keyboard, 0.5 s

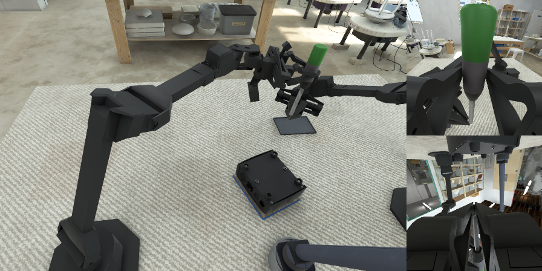R 297 462 532, -53 -8 -84, 85 0 -53, 2. L 290 303 522, 99 15 -3, -3 -1 -100, 32. Camera 625, 3 73 68, 100 -5 0

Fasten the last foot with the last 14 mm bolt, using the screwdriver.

R> a2 r3 s4 x2 L> x4
